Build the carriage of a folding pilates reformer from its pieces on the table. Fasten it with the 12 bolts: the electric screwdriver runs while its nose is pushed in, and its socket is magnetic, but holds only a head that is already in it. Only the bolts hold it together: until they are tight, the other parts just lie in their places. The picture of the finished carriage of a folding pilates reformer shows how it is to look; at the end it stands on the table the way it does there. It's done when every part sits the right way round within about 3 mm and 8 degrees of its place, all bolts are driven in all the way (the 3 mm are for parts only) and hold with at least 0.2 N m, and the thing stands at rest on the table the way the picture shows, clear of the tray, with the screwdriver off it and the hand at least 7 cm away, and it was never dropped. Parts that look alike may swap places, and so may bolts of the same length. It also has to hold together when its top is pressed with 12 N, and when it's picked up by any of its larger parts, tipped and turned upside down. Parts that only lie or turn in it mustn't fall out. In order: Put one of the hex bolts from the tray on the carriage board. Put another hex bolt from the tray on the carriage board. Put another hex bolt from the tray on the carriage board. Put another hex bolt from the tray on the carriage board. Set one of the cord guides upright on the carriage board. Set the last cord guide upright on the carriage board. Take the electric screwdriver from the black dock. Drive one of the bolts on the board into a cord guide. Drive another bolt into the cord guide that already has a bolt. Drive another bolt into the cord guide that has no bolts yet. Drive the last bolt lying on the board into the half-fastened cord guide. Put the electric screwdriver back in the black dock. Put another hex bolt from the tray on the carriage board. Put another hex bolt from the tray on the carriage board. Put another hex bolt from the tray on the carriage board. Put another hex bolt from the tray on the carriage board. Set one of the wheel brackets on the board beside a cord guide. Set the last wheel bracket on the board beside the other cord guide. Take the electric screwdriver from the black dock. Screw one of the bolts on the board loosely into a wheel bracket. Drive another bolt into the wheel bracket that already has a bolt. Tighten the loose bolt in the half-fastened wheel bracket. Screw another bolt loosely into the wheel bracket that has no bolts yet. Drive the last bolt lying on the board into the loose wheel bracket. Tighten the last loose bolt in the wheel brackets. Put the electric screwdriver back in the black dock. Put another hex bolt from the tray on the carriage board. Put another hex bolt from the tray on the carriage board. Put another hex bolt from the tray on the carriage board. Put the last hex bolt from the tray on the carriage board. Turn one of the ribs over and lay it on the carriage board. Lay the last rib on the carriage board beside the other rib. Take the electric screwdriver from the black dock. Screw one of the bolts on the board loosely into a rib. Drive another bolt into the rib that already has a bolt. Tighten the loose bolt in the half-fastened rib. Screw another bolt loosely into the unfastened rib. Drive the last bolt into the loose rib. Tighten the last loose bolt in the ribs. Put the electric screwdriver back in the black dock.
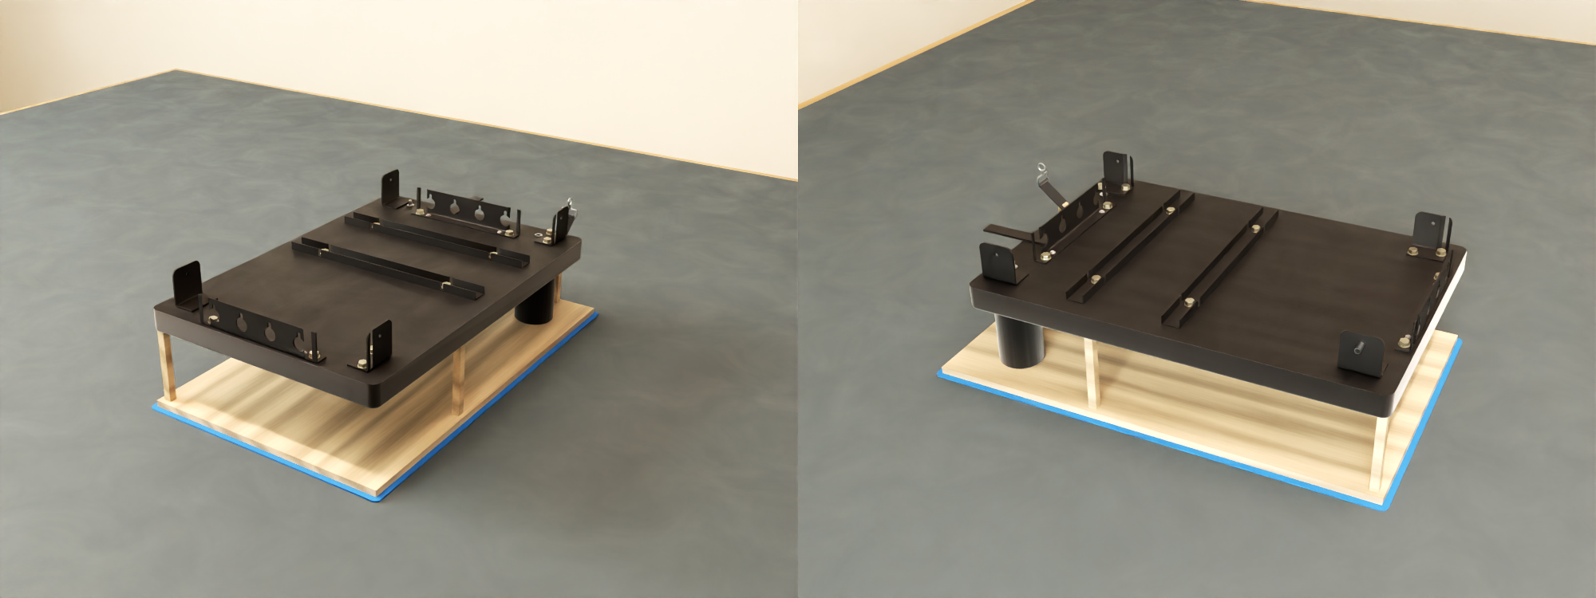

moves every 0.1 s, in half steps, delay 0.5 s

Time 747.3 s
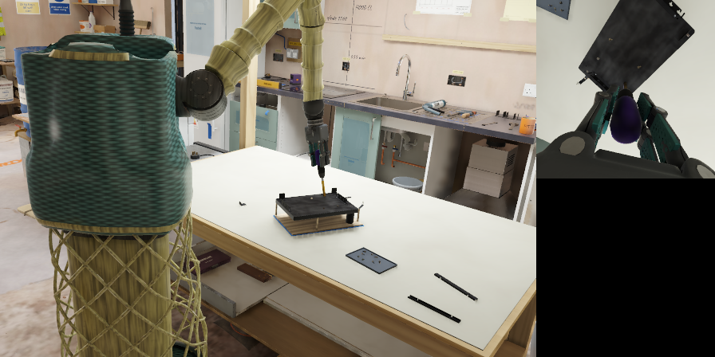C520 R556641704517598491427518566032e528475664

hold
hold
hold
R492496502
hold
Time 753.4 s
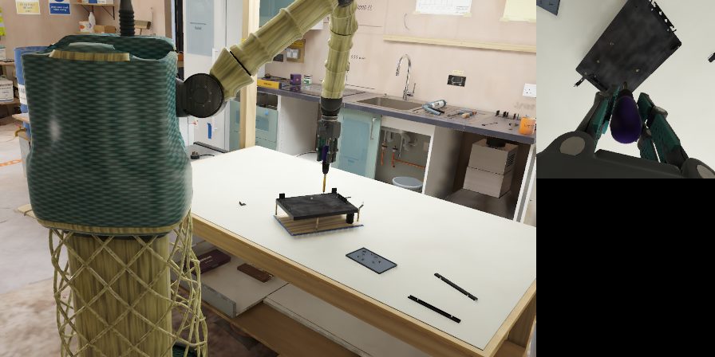C520 R560635697501600502425499566032e550480626

hold
R498494498e494494504
R498488498e488486508
R498484500e484484508
R498484500e484486508
R500484500e484486508
R500486500e484486508
R498490500
hold
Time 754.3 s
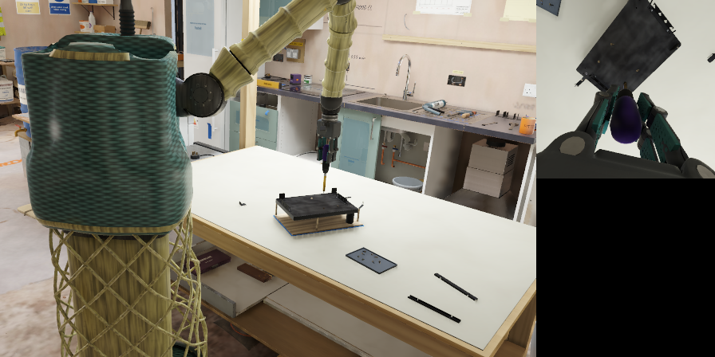C520 R560633697501600502425499566032e548477627

hold
hold
hold
hold
hold
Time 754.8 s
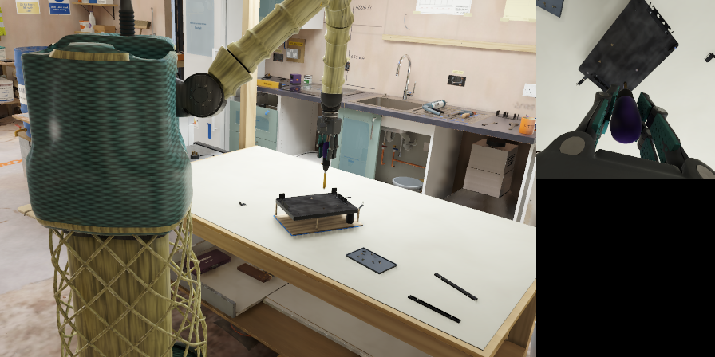C520 R560631697501600502425499566032e545474629

R500496496 B500500497
R506498486500502500500 B500500487
R520498466500506500500 B500500472
R533496444500510500500e488484482 B500500458
R537496428500512500500e474474496 B500500446
R529496430500510500500e474474504 B500500437
R517494442500508498500e480480506 B500500432
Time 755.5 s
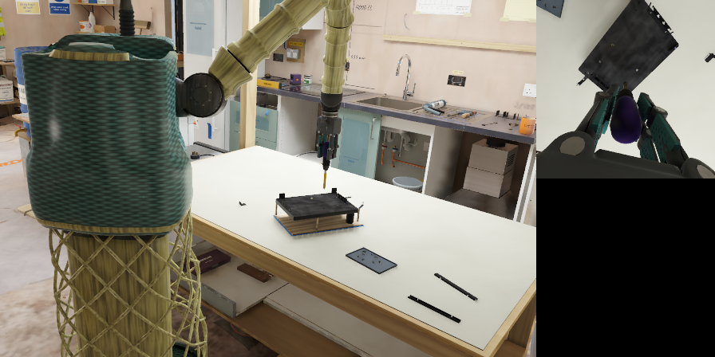C520 R561631695501600502426500567032e546474625

R509494458498506498500e486486508 B500500431
R504496474498504500500 B500500433
R498498496 B500500439
R496498520500498500500 B500500448
R495496544500494498500e508508506 B500500461
